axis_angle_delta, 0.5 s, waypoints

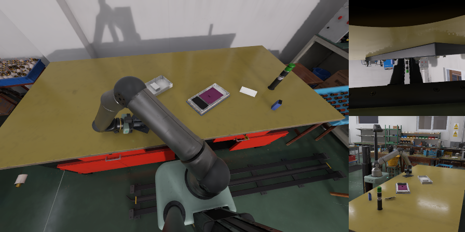R 397 270 18, 19 -88 -44, 98 21 0, 8. Base. Camera 2 139 643, 55 -9 -83, -16 -99 0

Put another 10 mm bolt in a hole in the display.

position: 0.0 0.0 -0.3; gripper: 0.9
base: 0.0 0.0 0.0
